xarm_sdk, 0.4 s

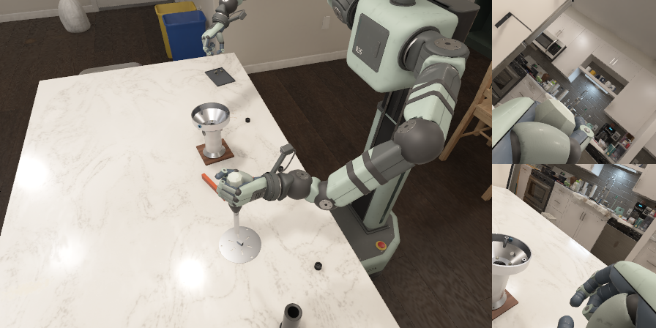R 522 -341 1027, 2 45 -89, 94 30 17, 6, tips 15 26 90, 15 53 91, 5 37 62, -8 34 55. L 686 306 1086, 77 -61 20, -60 -79 -13, 0, tips 31 -53 86, 17 -31 65, 5 -27 61, -7 -24 57. Base. Camera 771 803 1613, -22 -68 -70, -95 31 -1
right.set_servo_cartesian([522.1, -340.5, 1027.1, 169.0, -24.9, 112.5])
right.set_gripper_position(62)
right.move_thumb(14.6, 26.2, 89.9)
right.move_index(14.8, 52.8, 91.4)
right.move_middle(5.4, 36.6, 61.9)
right.move_ring(-8.2, 33.9, 55.3)
left.set_servo_cartesian([685.8, 306.2, 1086.1, -33.9, -76.1, 176.2])
left.set_gripper_position(0)
left.move_thumb(30.9, -53.5, 86.1)
left.move_index(16.6, -30.5, 64.7)
left.move_middle(4.6, -27.2, 61.2)
left.move_ring(-7.3, -24.2, 57.4)
base.move(0.0, 0.0, 0.0)

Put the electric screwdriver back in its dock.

right.set_servo_cartesian([522.0, -340.0, 1027.7, 169.0, -24.9, 112.5])
right.move_thumb(14.7, 27.0, 89.9)
right.move_index(14.7, 52.6, 91.3)
right.move_middle(5.3, 37.1, 62.2)
right.move_ring(-8.2, 33.9, 54.8)
left.set_servo_cartesian([685.0, 306.8, 1086.9, -35.0, -76.3, 177.3])
left.move_thumb(28.6, -63.3, 80.2)
left.move_index(17.3, -36.4, 42.6)
left.move_middle(4.7, -37.0, 47.1)
left.move_ring(-8.1, -35.2, 41.3)
base.move(-22.7, 112.7, -0.4)
